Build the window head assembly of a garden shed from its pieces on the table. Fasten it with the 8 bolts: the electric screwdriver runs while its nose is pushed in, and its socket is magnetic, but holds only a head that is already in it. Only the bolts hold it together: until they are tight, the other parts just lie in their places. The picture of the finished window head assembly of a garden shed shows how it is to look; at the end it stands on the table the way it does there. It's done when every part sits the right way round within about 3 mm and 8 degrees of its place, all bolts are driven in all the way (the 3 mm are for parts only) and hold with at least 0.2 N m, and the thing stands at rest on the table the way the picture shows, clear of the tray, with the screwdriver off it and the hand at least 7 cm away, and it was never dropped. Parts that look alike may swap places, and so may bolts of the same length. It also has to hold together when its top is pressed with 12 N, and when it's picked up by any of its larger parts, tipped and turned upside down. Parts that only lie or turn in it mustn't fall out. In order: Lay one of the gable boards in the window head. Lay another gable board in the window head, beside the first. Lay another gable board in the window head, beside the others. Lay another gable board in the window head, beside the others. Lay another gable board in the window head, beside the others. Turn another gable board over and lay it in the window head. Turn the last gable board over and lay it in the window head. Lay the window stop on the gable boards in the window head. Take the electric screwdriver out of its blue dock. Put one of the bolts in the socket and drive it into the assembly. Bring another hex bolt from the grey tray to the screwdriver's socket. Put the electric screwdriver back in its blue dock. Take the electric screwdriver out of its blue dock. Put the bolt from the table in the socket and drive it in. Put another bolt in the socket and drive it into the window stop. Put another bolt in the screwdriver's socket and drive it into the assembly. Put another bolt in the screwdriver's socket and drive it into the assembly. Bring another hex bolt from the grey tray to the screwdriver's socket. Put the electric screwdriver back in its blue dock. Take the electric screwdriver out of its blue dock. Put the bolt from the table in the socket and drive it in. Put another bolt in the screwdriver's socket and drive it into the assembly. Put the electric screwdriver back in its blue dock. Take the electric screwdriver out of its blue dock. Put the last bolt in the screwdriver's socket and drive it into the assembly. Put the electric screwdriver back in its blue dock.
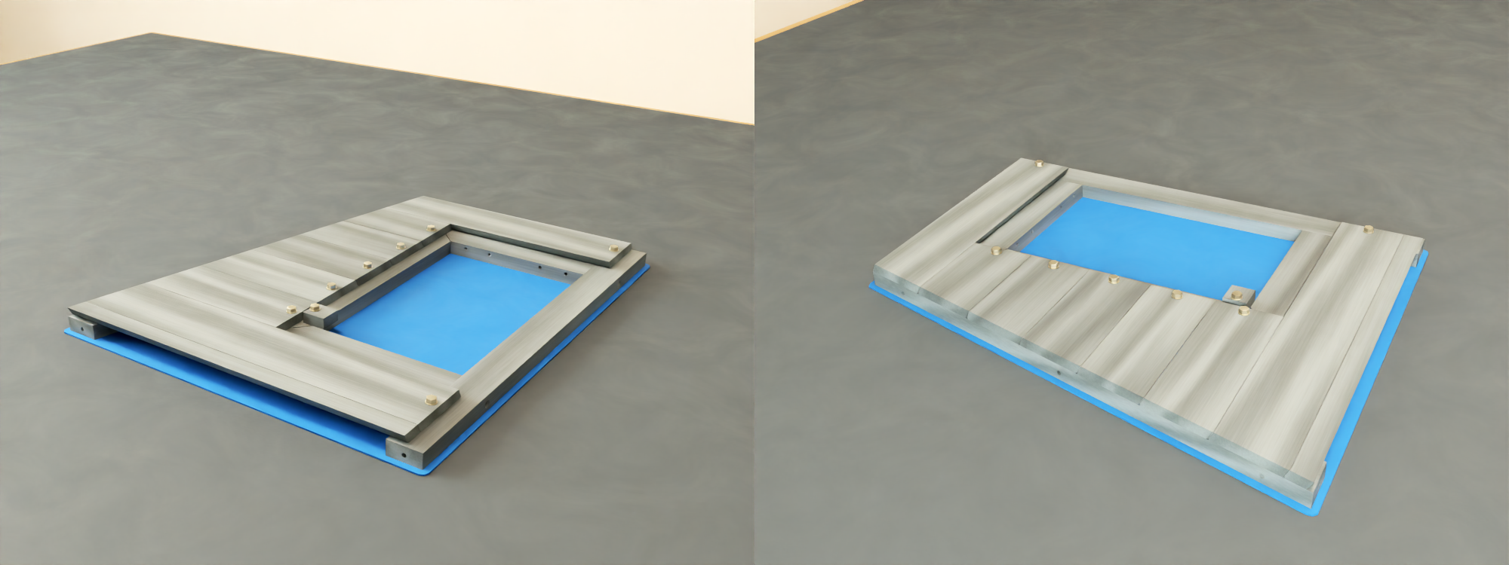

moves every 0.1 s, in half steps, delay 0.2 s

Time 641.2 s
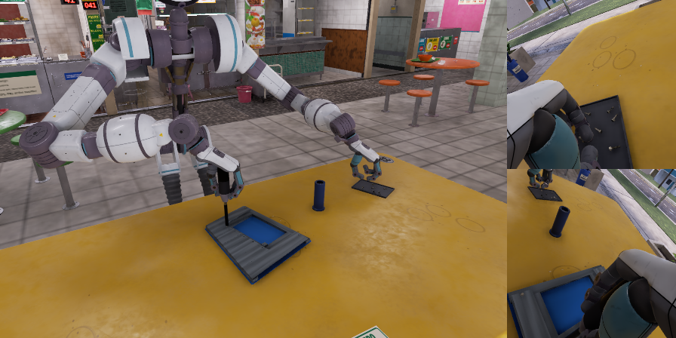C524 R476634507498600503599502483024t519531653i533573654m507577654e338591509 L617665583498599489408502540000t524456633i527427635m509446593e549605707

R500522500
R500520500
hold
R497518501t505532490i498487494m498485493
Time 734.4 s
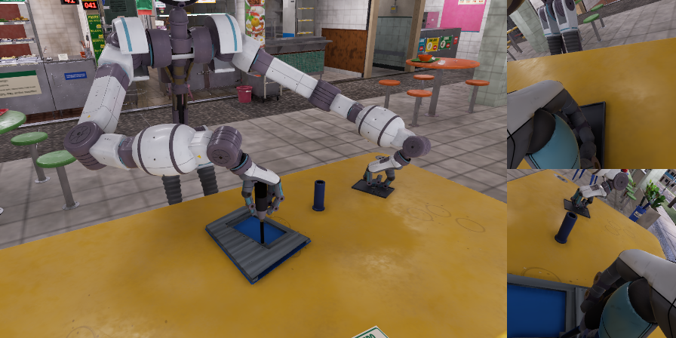C524 R505635480497600500594503533023t520531652i534572653m509577654e377589501 L629673580502599513595502469000t525451631i528433634m509446581e579586633

Lt500498500m500499499
hold
hold
Li500502499
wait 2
Le474542490
hold
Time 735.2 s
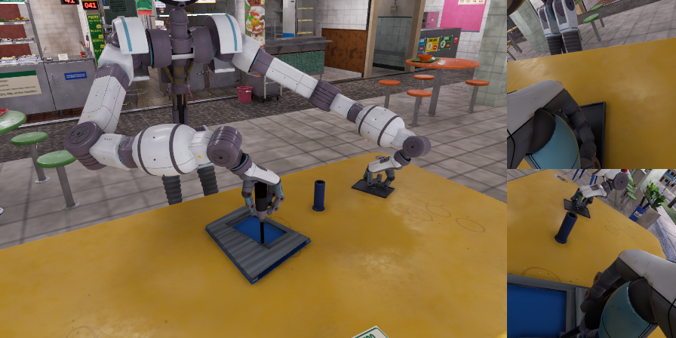C524 R505635480497600500594503533023t520531652i534572653m509577654e377589501 L629673580502599513595502469000t525450632i528433634m509445580e579586633

Ri497485495 Lt500497499i500503499
L499506502
Rm500482491
Ri497485494
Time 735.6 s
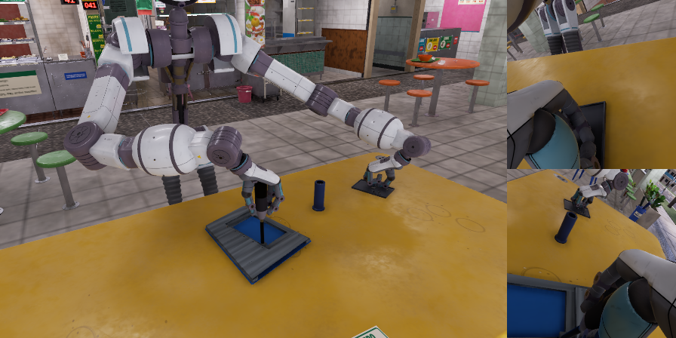C524 R505635480497600500594503533023t520531652i534572654m509577654e377589501 L629673579502599513595502469000t524450632i528433634m509445580e575591632

Rm499483492
hold
hold
hold
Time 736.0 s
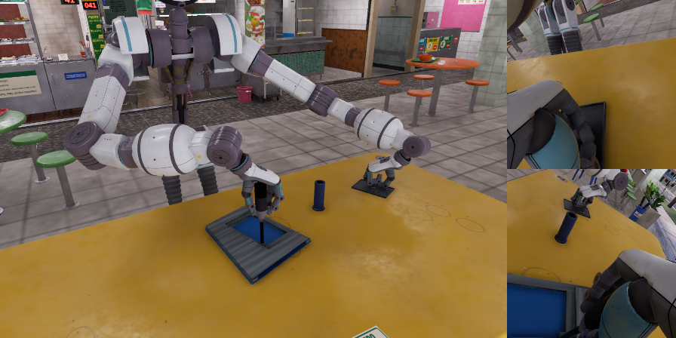C524 R505635480497600500594503533024t520531652i534572654m510577654e377589501 L629673579502599513595502469000t524450632i528433634m509445580e575591632

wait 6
Rt504530491
hold
L499504502
L499502502t500498500i500502500m500499499
L500494500e508490506
L500484500
L492472498495500502500m500500501e514484531
